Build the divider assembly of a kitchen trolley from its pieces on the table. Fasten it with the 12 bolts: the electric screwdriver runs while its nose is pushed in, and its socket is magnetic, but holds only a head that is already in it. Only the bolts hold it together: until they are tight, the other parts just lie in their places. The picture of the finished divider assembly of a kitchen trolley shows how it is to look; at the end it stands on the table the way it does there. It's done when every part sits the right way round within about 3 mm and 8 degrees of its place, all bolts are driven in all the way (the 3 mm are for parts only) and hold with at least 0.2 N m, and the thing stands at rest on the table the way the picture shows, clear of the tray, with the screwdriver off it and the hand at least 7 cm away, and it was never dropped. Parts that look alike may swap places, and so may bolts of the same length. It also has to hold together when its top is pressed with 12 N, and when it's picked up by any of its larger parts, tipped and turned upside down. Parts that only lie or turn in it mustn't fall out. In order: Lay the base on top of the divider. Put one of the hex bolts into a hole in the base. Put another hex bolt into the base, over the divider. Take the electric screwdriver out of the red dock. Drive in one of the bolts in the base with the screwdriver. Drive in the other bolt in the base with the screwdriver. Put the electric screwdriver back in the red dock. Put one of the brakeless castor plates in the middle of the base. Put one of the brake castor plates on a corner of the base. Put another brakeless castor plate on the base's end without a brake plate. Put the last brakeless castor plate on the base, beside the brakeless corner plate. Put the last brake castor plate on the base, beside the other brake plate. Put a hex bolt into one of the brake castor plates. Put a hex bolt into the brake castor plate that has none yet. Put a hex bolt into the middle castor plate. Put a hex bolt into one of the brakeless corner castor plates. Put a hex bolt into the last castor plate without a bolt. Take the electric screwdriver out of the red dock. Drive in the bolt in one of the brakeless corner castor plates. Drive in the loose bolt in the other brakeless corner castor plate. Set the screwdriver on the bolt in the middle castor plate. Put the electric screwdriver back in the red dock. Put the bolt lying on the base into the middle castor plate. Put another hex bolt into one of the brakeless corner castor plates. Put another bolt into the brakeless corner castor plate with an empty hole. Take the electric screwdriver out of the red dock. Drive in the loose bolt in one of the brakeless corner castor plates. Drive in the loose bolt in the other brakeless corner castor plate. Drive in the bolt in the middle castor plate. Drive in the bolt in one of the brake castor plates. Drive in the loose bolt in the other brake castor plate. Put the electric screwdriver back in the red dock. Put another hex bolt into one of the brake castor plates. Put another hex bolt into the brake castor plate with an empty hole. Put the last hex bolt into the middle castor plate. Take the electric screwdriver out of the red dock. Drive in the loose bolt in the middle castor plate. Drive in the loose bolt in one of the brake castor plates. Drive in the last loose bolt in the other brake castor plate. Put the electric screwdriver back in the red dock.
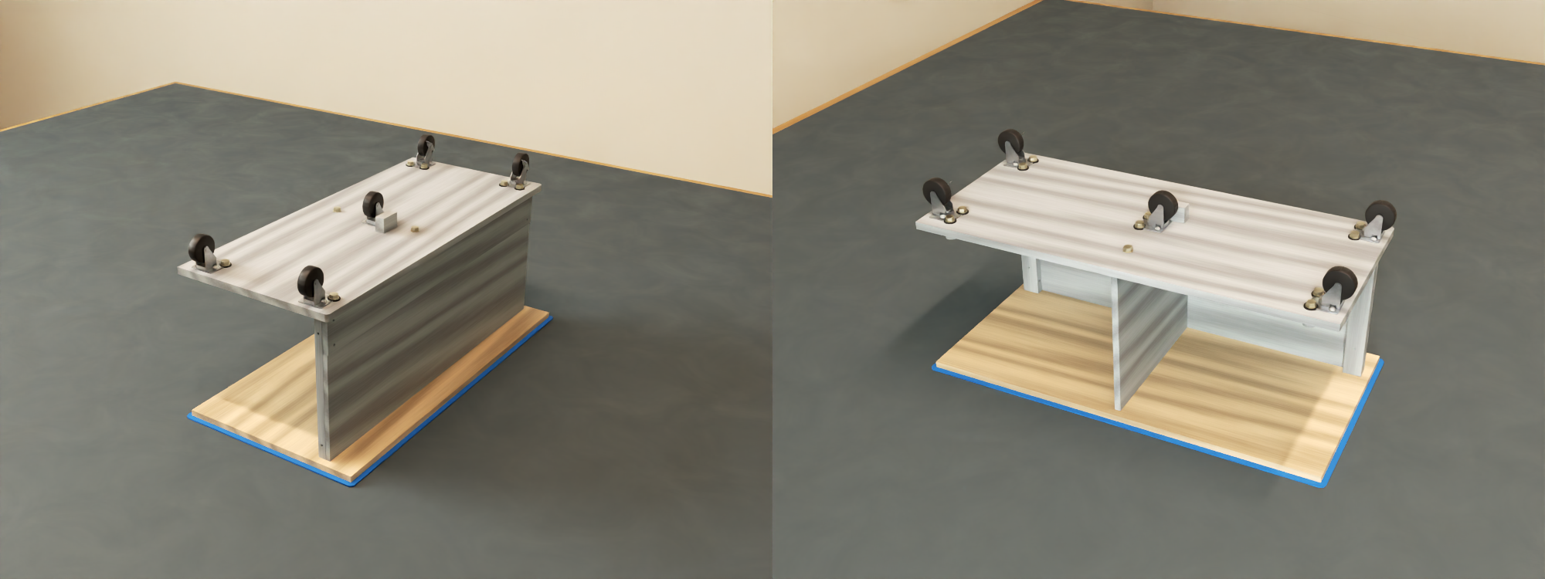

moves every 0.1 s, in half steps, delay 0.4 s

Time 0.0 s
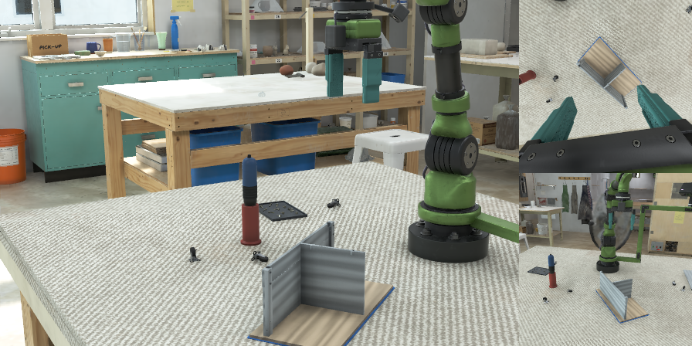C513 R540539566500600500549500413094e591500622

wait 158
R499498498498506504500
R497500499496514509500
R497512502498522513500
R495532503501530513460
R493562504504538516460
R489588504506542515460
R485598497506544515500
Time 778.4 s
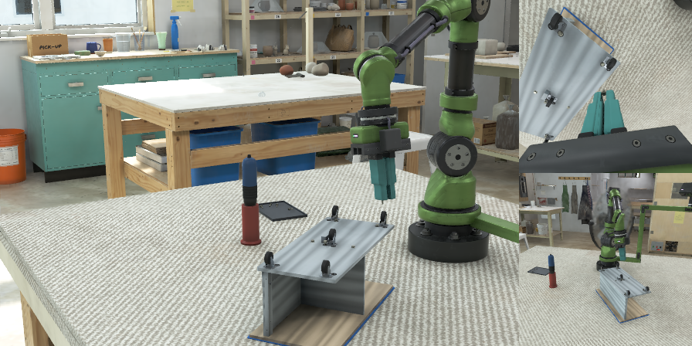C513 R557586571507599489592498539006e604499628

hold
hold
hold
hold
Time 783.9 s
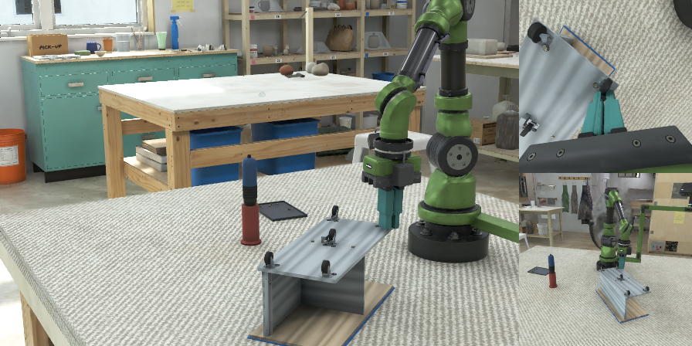C513 R559599575498600503592501540006e597499627

R501502497
R502502499
R503502501
R501502502
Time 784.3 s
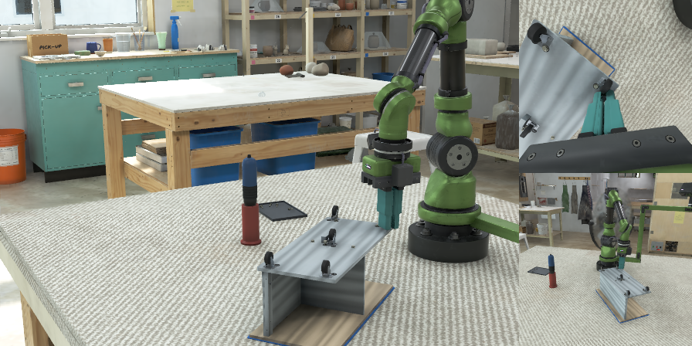C513 R559599574498600503592501540006e596499627

R499502503
R497502502
hold
R497502499
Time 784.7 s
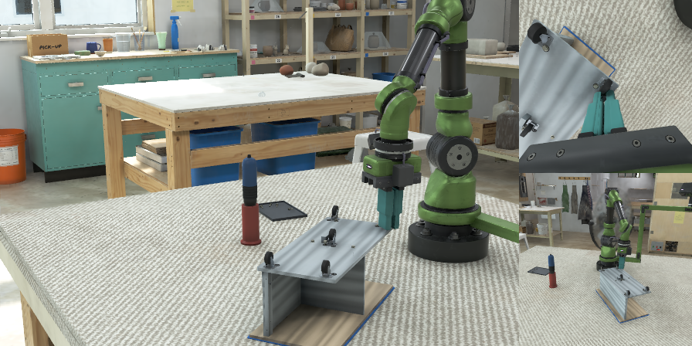C513 R559599574497600502592502540006e597499627

hold
hold
R498502501
hold
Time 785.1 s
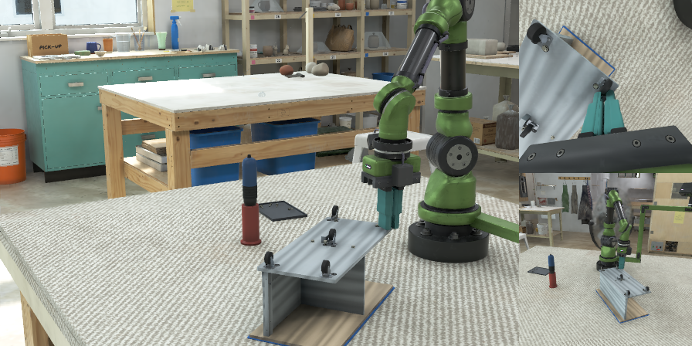C513 R559599574498600502592501540006e597499627

hold
hold
hold
hold
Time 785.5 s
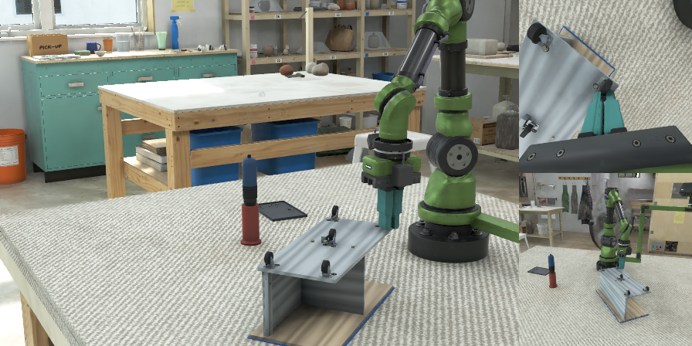C513 R559599574498600503592501540006e596499627

hold
hold
hold
R500502500
R500500500500500500514
R500500500500500500506
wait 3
R500494500
R500488500
R500484500
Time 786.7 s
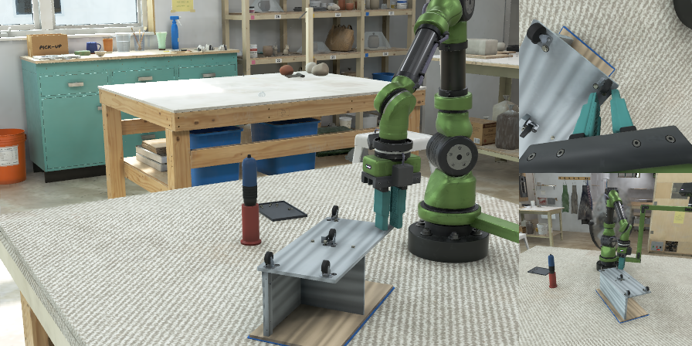C513 R559599574498600503592501540013e597499627

R500480500
R498474501
R498474501
hold
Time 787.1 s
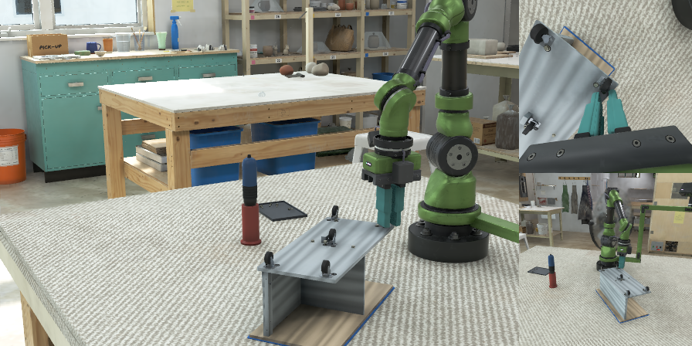C513 R559597574498600502592501540012e598499627

hold
hold
hold
hold
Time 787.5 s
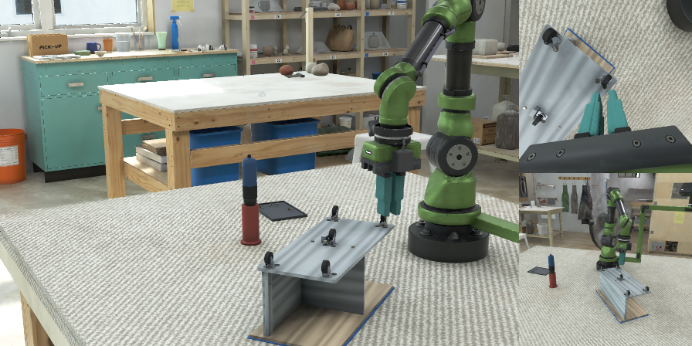C513 R558592574498600502592501540012e602499628

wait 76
R499496503502502499500
R493484508501510495500
R487470517499520489500
R481454527498534480500
R474444535500546475500
R467444542502556471500
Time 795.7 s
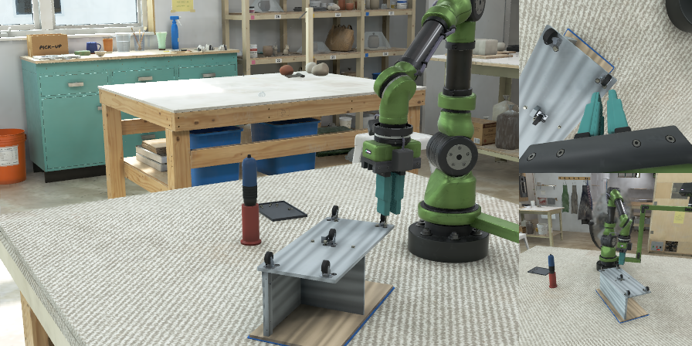C513 R559592575498600503592500539012e602499628

R462450550504562470500
R456460553503564473500
R453470555504566475500
R451480556506566474500
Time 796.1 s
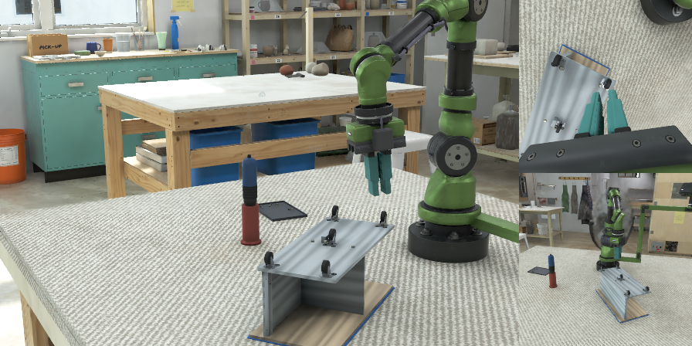C513 R554582580512599501598488516012e602499629

R450488554507566475500
R450498554509566479500
R449506557511566480500
R451512560511566480500
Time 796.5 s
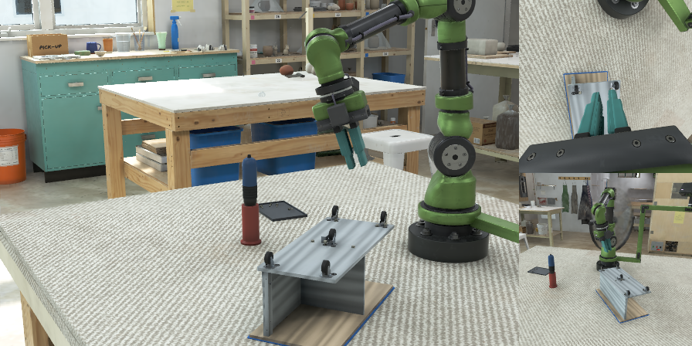C513 R545573592531595491589468469012e595499630

R454518561510566481500e461510529
R455522563512566481500
R457524566513566483500
R464526569516566484500
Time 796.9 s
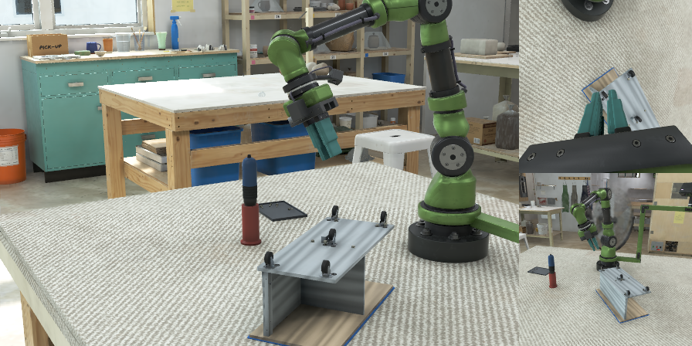C513 R534572604540589478555458428012e585501633

R467530572517566486500
R470532572517566486500
R475532577519566485500
R478532579519566485500
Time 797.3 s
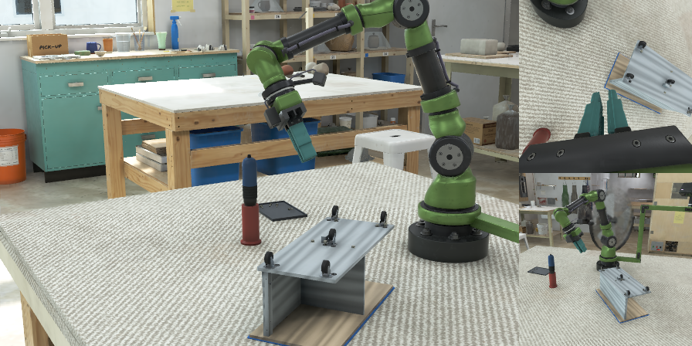C513 R524576618538586466506460408012e576503639

R482532582520566486500
R485534582523566487500
R489536585525564488500e484508504
R492540587525564488500
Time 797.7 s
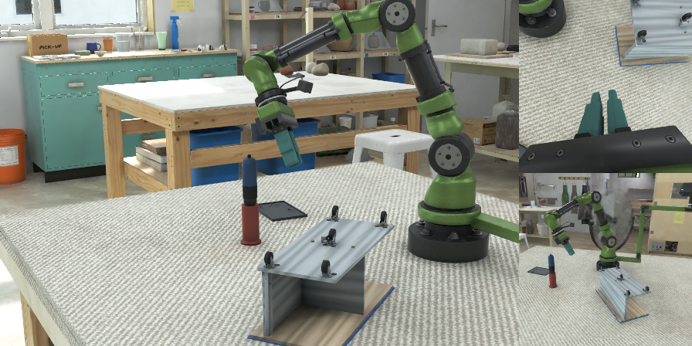C513 R518583635530587460455475414012e572506644

R496544590528564489500
R499546591531562489500
R502548591533560490500
R502550593534560492500
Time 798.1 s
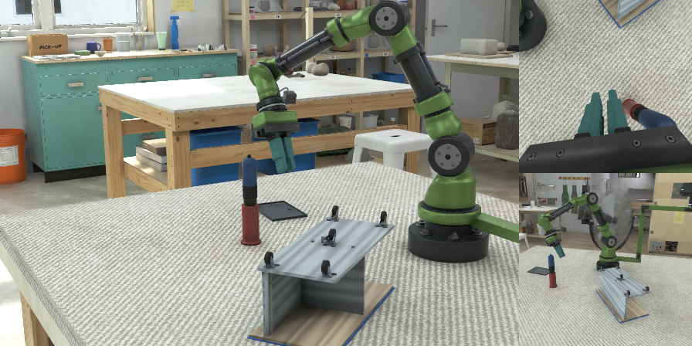C513 R514591653519590462417494445012e569507647

R505552594537560493500
R508554595542558492500
R510556594542554492500
R511554588542550492500
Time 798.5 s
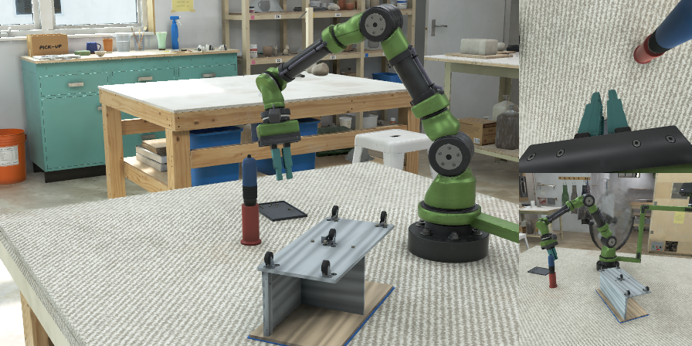C513 R514601673512596476401510490012e564510648

R511550579539544492500
R510542566534534495500
R509536552528528496500
R506526538521520497500
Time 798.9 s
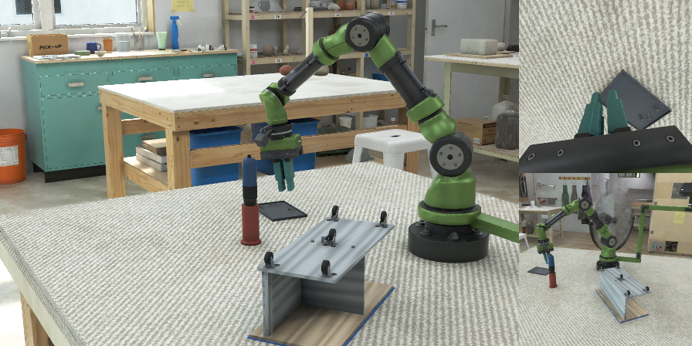C513 R516613694513599499408512537012e557515649

R501518527515512498500
R502510515508506498500
hold
hold
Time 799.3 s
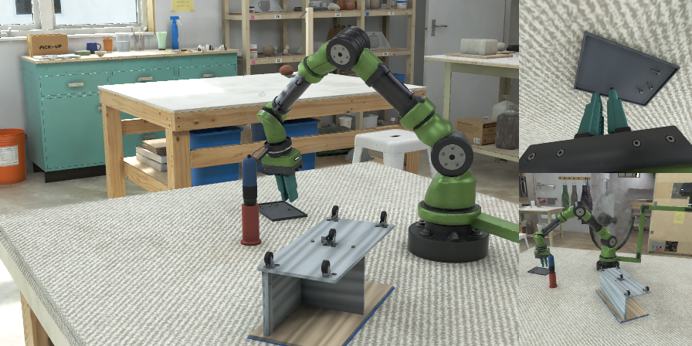C513 R519623710521596519423504564012e547523648

hold
hold
hold
hold
